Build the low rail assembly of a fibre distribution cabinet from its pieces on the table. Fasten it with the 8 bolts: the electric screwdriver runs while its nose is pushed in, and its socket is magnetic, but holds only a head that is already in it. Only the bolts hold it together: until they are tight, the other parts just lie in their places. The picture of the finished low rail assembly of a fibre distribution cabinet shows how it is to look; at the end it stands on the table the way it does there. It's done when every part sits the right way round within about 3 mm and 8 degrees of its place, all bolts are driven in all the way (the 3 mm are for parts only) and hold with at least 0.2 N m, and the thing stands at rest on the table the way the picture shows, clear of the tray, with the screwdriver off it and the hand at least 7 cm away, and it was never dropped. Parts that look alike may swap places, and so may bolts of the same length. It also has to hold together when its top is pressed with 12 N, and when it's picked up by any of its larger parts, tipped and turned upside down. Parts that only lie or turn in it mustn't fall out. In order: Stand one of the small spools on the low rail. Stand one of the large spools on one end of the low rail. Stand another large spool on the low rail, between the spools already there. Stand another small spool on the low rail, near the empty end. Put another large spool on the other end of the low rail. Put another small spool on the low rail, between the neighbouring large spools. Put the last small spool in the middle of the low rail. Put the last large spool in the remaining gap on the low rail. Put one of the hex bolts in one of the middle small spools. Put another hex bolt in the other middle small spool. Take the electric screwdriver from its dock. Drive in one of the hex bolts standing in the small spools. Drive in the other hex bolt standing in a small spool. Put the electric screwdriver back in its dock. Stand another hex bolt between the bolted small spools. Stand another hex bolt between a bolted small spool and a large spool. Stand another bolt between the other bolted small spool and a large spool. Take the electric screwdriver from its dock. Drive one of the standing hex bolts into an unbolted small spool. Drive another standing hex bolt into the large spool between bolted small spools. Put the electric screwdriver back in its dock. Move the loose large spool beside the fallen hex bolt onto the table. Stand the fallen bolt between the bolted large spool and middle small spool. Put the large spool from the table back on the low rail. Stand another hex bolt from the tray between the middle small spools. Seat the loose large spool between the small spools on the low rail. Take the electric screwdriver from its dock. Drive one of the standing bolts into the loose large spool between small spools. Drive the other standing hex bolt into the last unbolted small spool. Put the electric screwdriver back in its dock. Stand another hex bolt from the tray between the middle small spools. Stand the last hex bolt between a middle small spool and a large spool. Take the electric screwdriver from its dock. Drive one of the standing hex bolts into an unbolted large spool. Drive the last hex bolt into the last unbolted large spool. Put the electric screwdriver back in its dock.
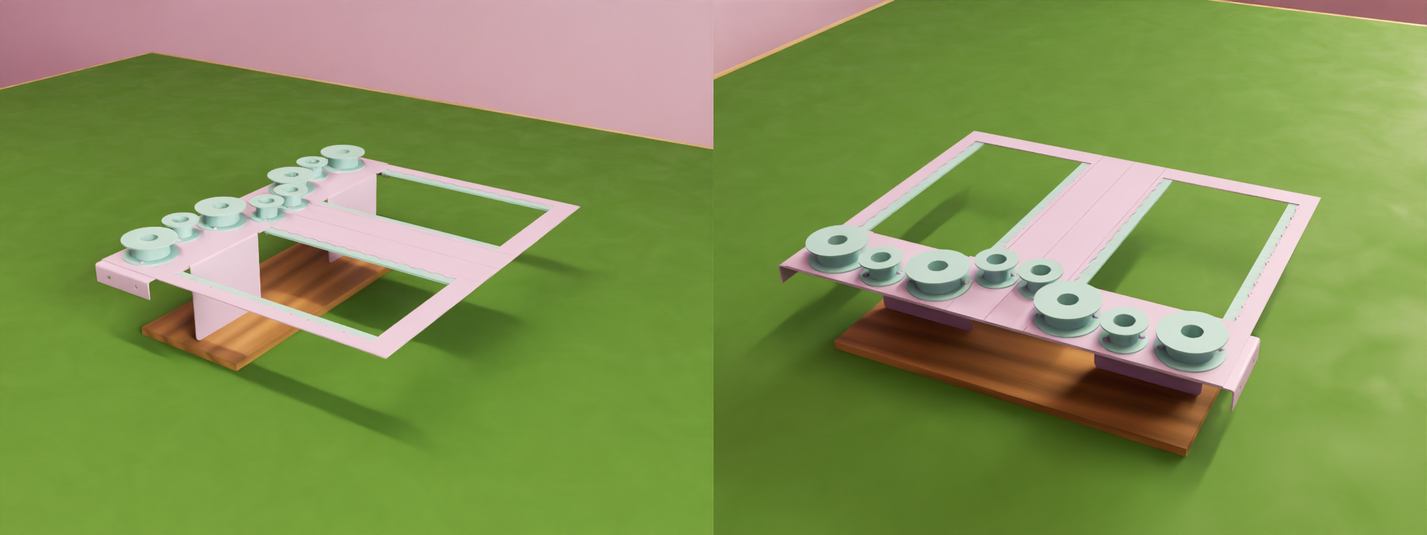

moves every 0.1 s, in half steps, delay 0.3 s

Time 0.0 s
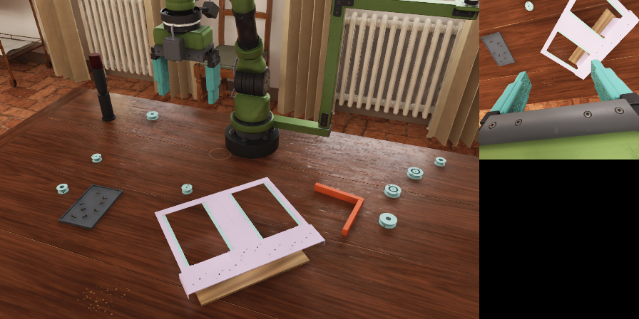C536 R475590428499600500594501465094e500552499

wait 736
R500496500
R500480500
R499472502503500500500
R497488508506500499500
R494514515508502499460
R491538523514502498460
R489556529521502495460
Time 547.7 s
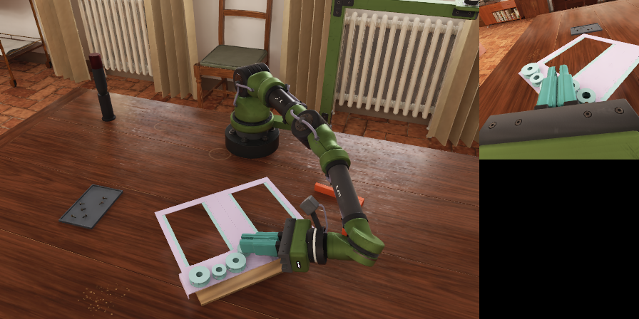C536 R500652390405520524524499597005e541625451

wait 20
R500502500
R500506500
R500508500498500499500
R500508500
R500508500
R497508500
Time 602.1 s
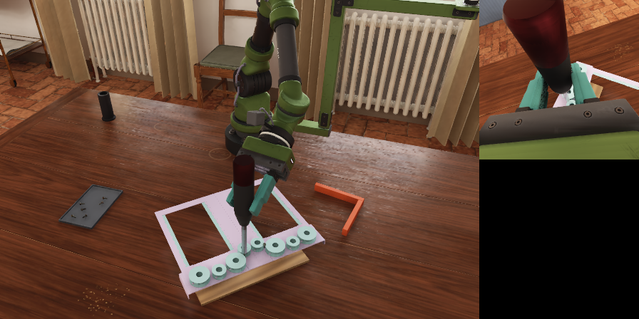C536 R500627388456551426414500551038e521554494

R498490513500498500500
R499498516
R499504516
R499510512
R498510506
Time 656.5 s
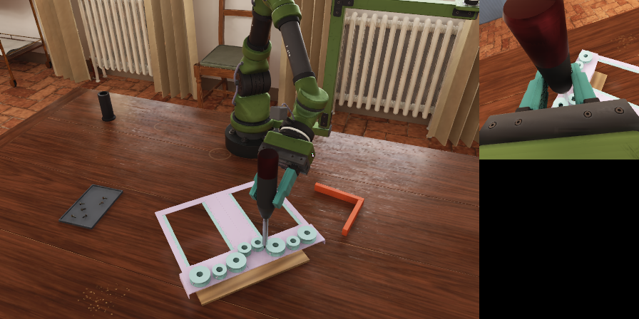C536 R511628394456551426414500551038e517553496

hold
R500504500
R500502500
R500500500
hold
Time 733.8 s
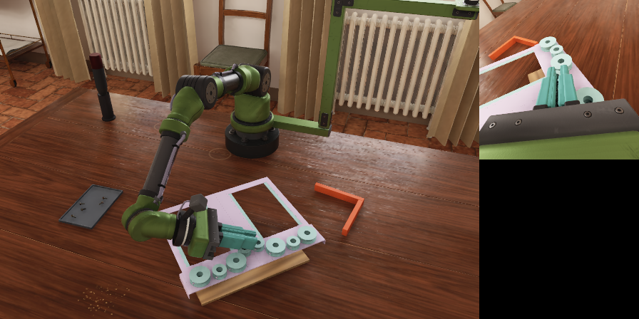C536 R507656395594534510510500401007e476602455

R474474509473496511500
R457484516461496514500
R444496524453492518500
R435504527448488522508
R431504530447486524500
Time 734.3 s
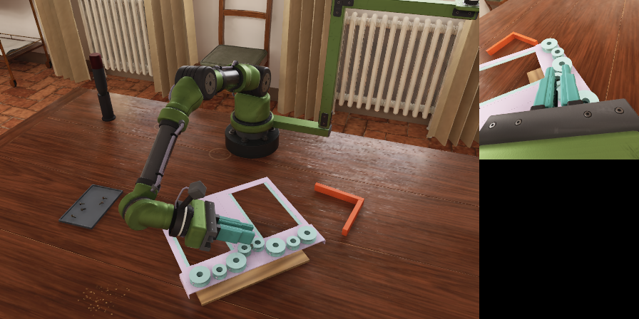C536 R504652396592539507512489401011e475596458

R428504530449484528500
R425506531451480532500
R424506532454478531500
R425506531455474532500
R425504531459472535500
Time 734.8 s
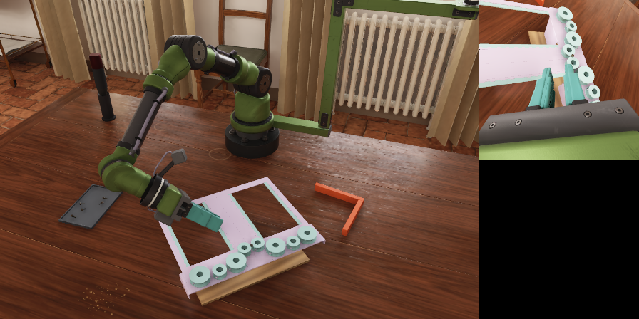C536 R486652404581558493529448420019e470583470

R424504532460470536500
R423504534464468538500
R421504533468466539500
R421504533473464539500
R421504533475460539500
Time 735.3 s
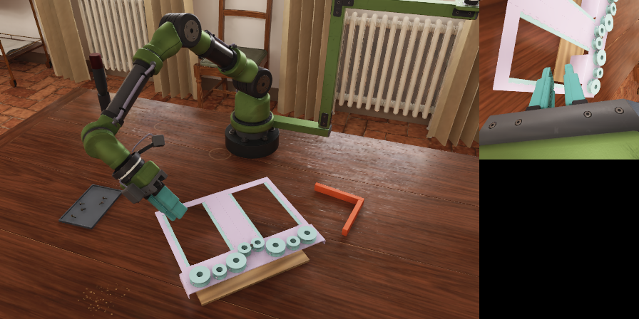C536 R465653412563576482565437457019e466575481

R421502533480458540500
R417504532484458540500
R415504531487456540500
R415504531493454539500
R415504531497452539500
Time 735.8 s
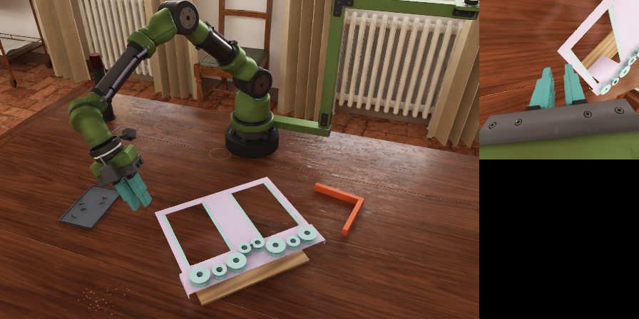C536 R443654422539590479592460501019e465570489

R415510531501452537500
R415518531505452535500
R415526531510450531500
R416532534515448530500
R422542531519450528500
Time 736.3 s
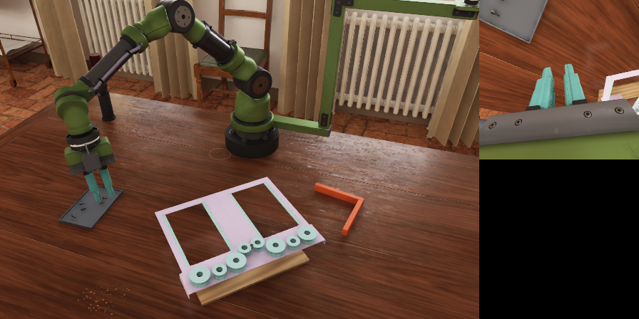C536 R421655429515598484591493541019e462571492

R431550525520450524500
R445552520521456519500
R460548516519466515500
R478538507513476509500
R491526503508486506500
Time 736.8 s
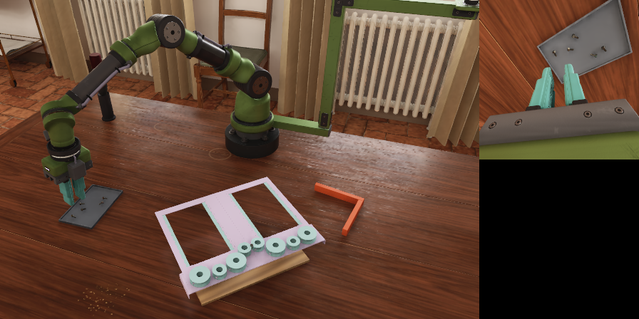C536 R399664438492600498560507580019e456580488

R498514503
hold
R500500500500500500500
hold
hold
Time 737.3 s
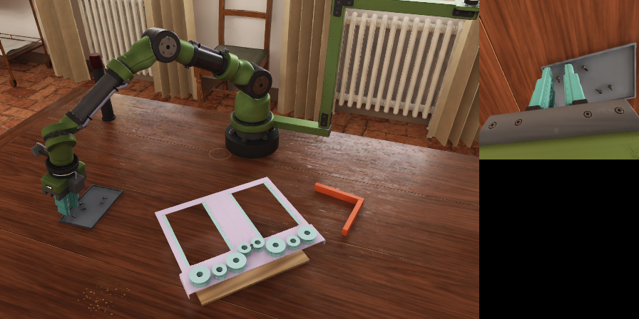C536 R391675441481598508538500593019e453585484

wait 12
R500500500500500500497
R498500499
R500502497
R498502496500500500497
R495502497
R497504498500502500497
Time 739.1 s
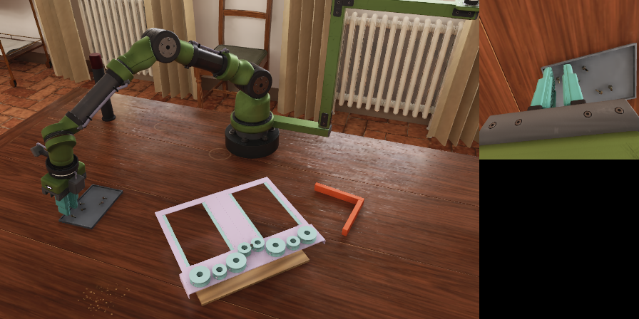C536 R391675441481598508538500593016e453585484

R498508496
R500508497
R500508500
R499506502
R499506502
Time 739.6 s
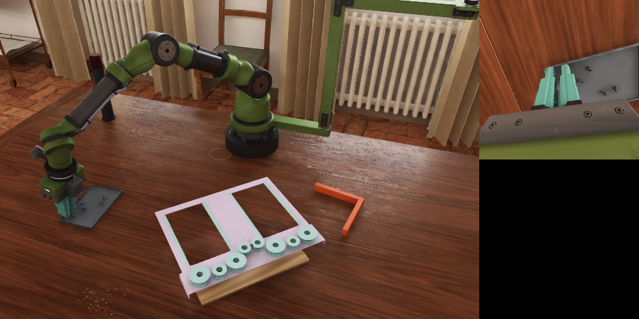C536 R390676440481598508539500592010e453587483

R500506500
R500506500
hold
hold
hold
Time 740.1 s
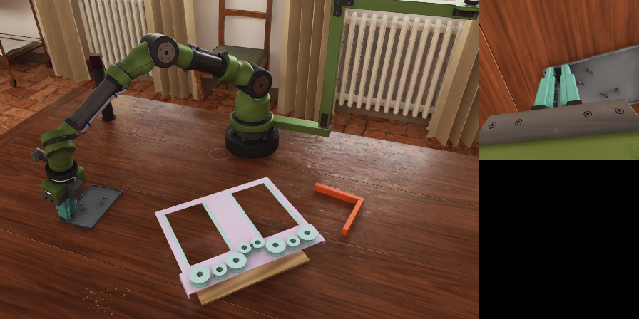C536 R390678440481598508539500592010e452588483

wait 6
R500500500500500500497
R500500500500500500507
hold
hold
R500500500500500500497
R500500500500500500497
hold
hold
hold
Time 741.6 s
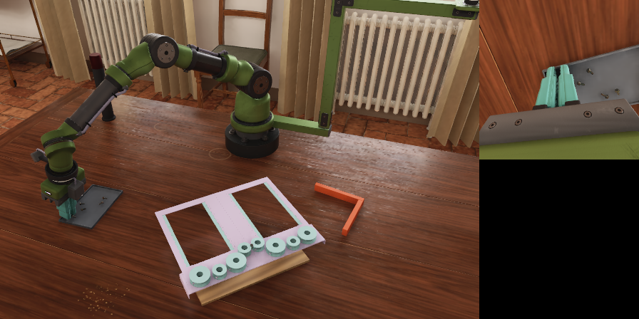C536 R390678440481598508539500592007e452588483

hold
hold
R500500500500500500507
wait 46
R502494501502500501500
R504474501503500502500
R511456498506500502500
R528444495511498505500
R547436489516498509500
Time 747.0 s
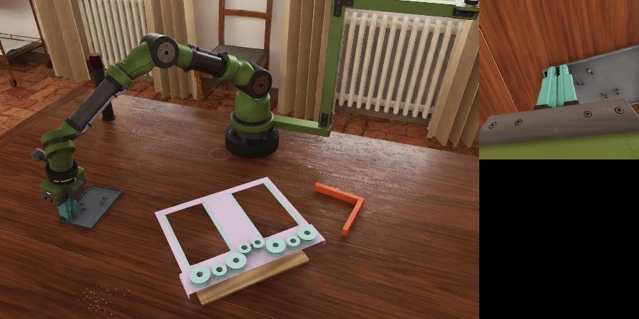C536 R390678440481598508539500592005e453588483

R562438485519498511500
R573446483519498511500
R583454480518498513500
R588464476519498515500
R593478472519498515500
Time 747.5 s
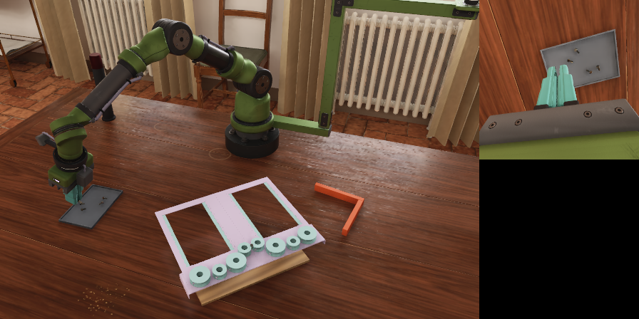C536 R400662438474595519537492592005e463578480

R595486469517498517500
R593488468515496518500
R592492466513496519500
R592498466512496521500
R592502466511496522500
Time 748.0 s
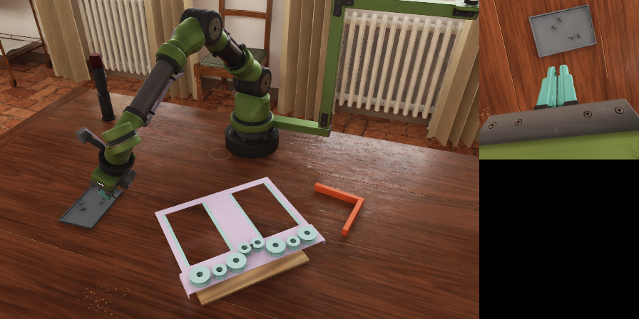C536 R424653430460585533537482591005e481571473

R591500468510494524500
R590498465510494524500
R590498462507494525500
R592496459504494525500
R591496456504492525500
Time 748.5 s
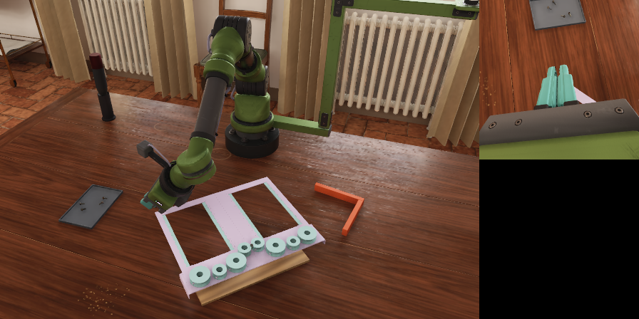C536 R450652421441571539537480591005e498574465

R591494456504492525500
R589492460503490527500
R591492461501490527500
R592492459498490528500
R590490458498490528500
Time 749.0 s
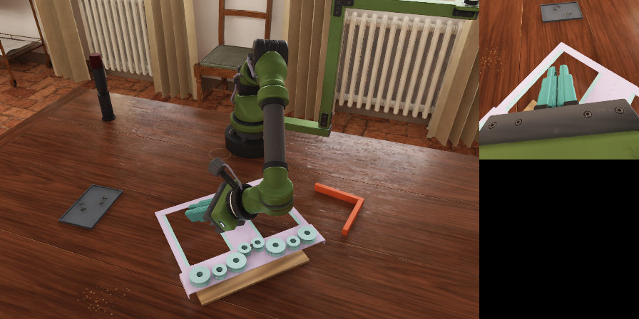C536 R476651410424552538535484592005e518584457

R586488460498488528500
R578494464496488524500
R560506474496492519500
R539516483498494513500
R518520491499496509500
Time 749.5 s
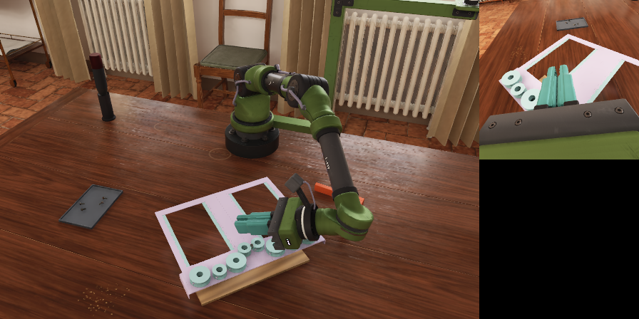C536 R498648400411533530530493595005e538604454

R505516496
hold
hold
hold
hold
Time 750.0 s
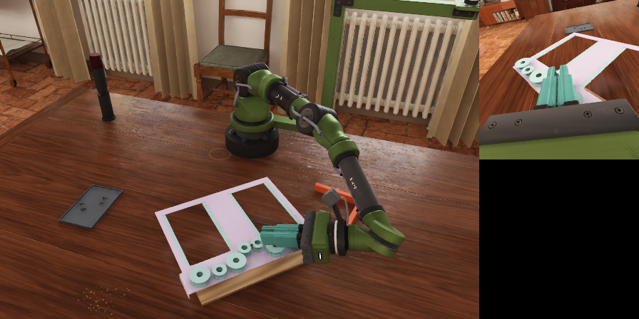C536 R510651395405520524524499597005e544620453

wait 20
R500504500
R497510500498500499500
R497512500
R500510500
R502508501
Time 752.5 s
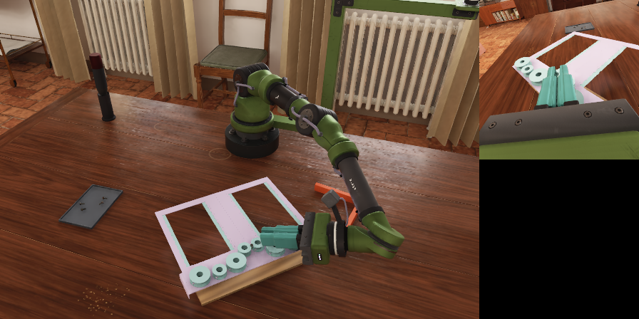C536 R510652395405520524524499597005e543620453

R502506504
R504504505
R503504507
R501504506
R502502504
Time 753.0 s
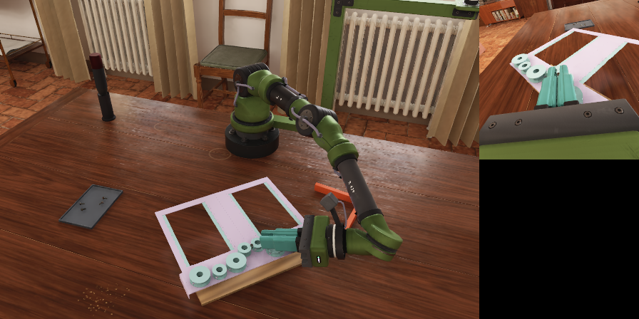C536 R510655395405521524524500597005e543620453

hold
R500502503
hold
hold
hold
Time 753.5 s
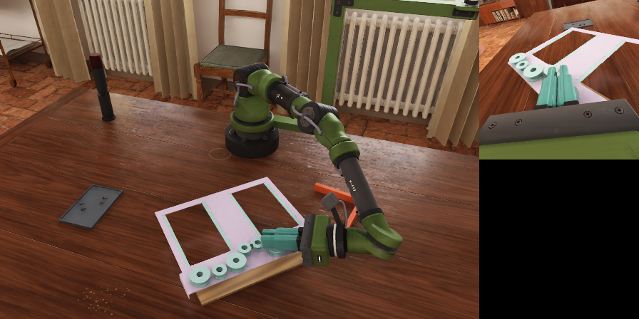C536 R511655396405521524524500597005e544619453

hold
hold
hold
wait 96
R500500500500500500514
R500500500500500500505
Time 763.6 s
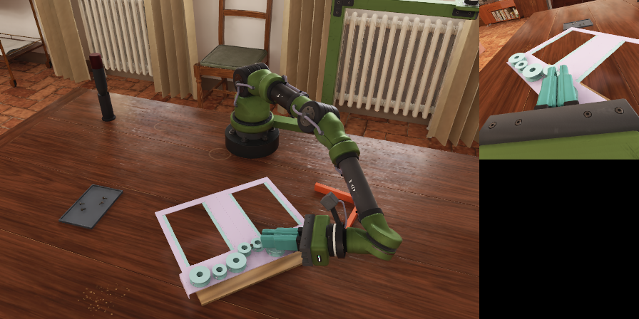C536 R511655396405521524524500597005e544619453

hold
hold
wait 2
R500492500496502499500
R499476502490504500500
R488466506478510500500
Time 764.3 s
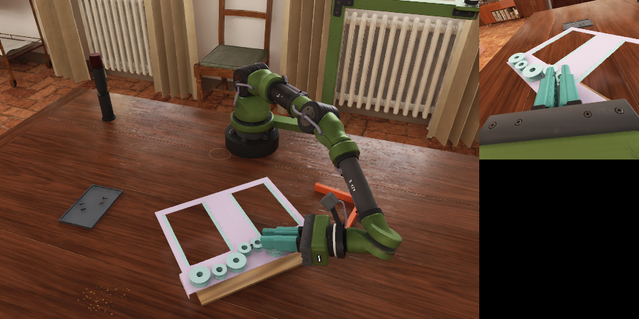C536 R511655396405521524524500597010e544619453

R475464512464518499500
R464466516454524500500e470436501
R459470520450528499500
R452476523448530501500
R448482525449532503500
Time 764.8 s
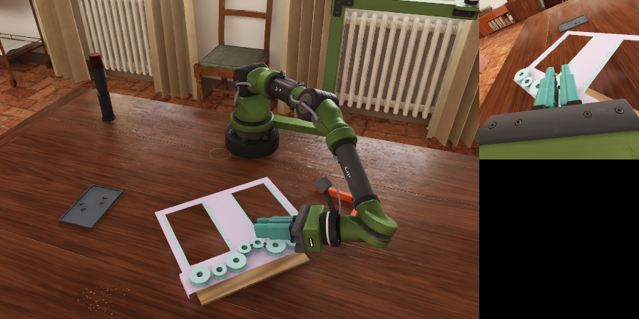C536 R507648398408527528534520592010e543611454

R447486527451534505510
R446490525451534505500
R446494525452534506500
R447496527454536507500
R449498528454538507500
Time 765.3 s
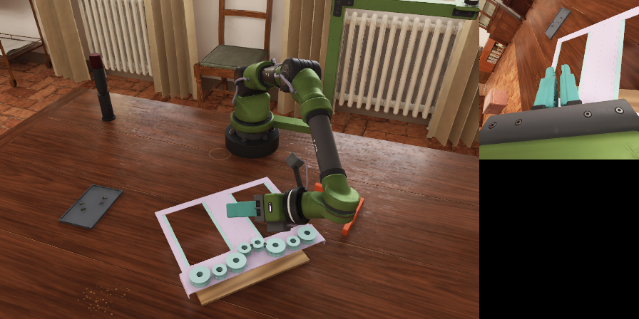C536 R493643405417542537556559558010e532593455

R449500528455540508500
R449502528457540506500
R450502526458540507500
R451502525459542510500e455474515
R450504523460544511500
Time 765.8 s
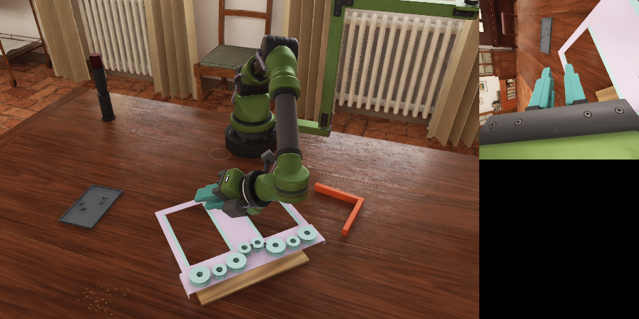C536 R478642412428555544563578506020e520582459

R450502523462544510500
R450502523462544510500
R450502523463544511500
R450504523465546512500
R449504521465548512500
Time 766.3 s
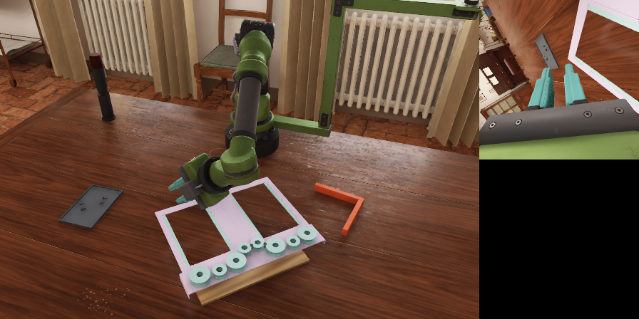C536 R464643419442567546547574452020e509575463

R449504518466548510500
R450502519469548510500
R449502521470548511500
R449502521470550511500
R450502519470550511500
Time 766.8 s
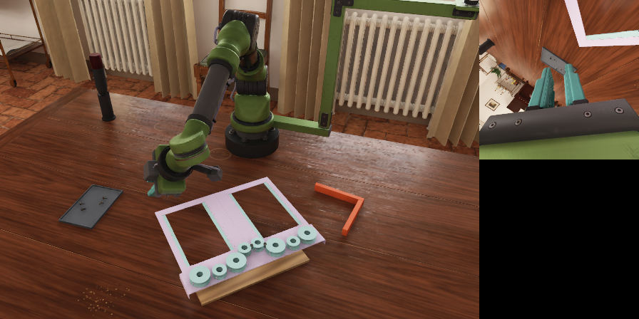C536 R452644425454576546513557419020e500571467

R450502519472550512500
R450504519473552511500
R449504518476552510500
R451504517476552510500
R451504517476552510500
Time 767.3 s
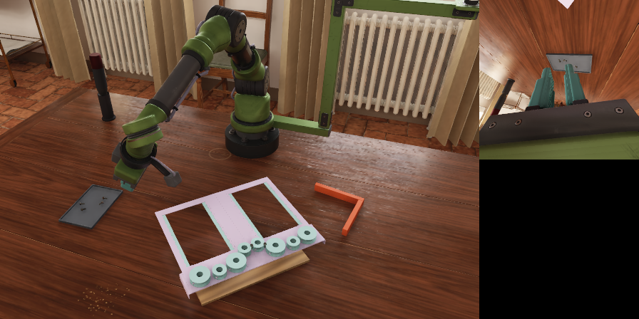C536 R436645431468585542462529412020e493570470

R450508516477554508500
R451512515480554508500
R453514516480554508500
R453518516480554508500
R451522517481554506500
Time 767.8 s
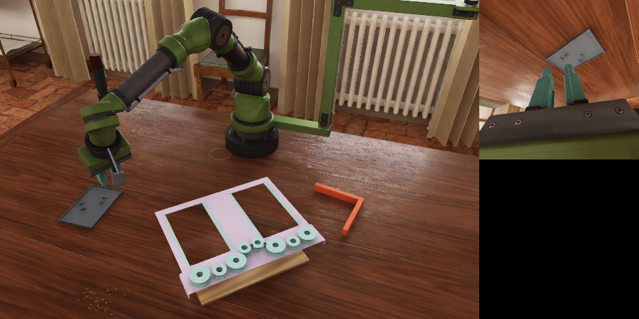C536 R422647435480592535420506440020e484572471

R454526517481556506500
R456528514481556506500
R459532510484556506500
R462536510485556504500
R464542509483556503500
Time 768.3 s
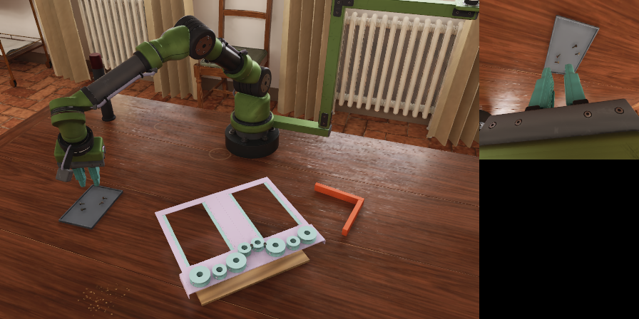C536 R409653440490596525401493490020e475577472

R469544510484556501500e465522508
R472546509486556502500
R474546506487556501500
R478544504488554499500
R481538503488546499500
